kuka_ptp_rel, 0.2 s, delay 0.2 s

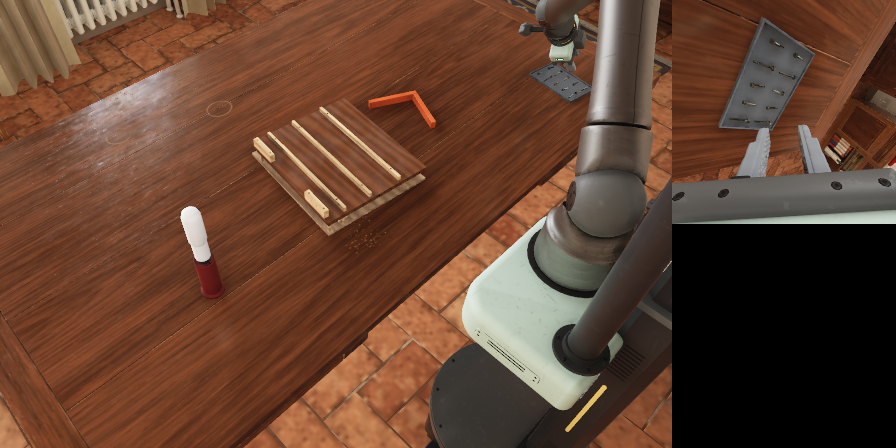R joints 54 49 8 88 -66 38 -22, 396 -574 92, -13 -59 -79, 44 -75 49, 31. Torso joints 488. Base. Camera -114 730 963, 47 -43 -77, -68 -73 0

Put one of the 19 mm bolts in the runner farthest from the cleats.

PTP_REL {A1 -1.58, A2 -0.26, A3 -1.50, A4 1.65, A5 -4.07, A6 -0.22, A7 -2.85}
GRIP(23.7)
